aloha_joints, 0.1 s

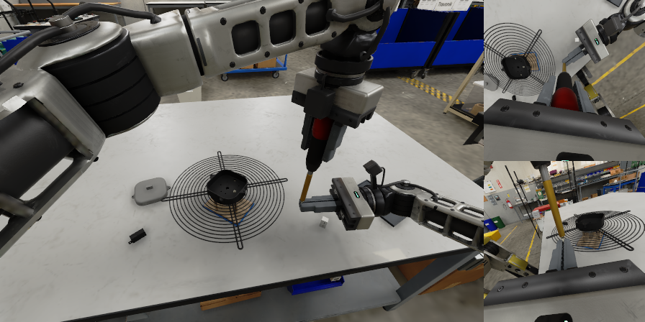R joints 43 57 -67 86 -20 61 -108, 423 -142 880, 0 99 -10, 100 0 0, 2. L joints 101 -14 -81 59 -84 101 24, 425 -134 1039, 0 0 -100, -77 -63 0, 35. Torso joints 376. Base. Head 0 40. Camera 125 0 1259, 77 0 -64, 0 -100 0
[1.771, -0.238, -1.412, 1.031, -1.462, 1.760, 0.413, 0.31, 0.751, 0.991, -1.175, 1.506, -0.348, 1.062, -1.891, 0.01, 0.376, 0.000, 0.000, 0.000, 0.000, 0.697]

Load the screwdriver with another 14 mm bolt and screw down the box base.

[1.772, -0.237, -1.411, 1.032, -1.461, 1.761, 0.413, 0.22, 0.758, 0.995, -1.172, 1.513, -0.349, 1.061, -1.880, 0.00, 0.376, 0.000, 0.000, 0.000, -0.002, 0.697]
